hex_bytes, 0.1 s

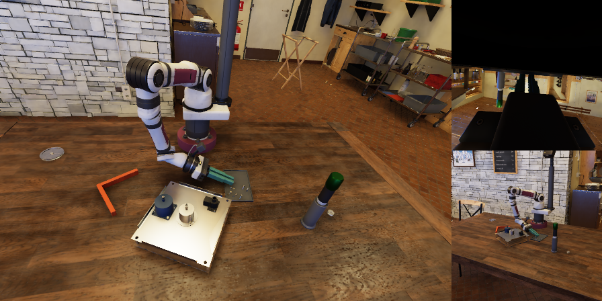R 77 554 520, 93 37 -6, 6 0 100, 6. Camera 1329, 7 62 78, 99 -11 0

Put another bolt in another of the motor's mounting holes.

7F48027FA800800800FFF
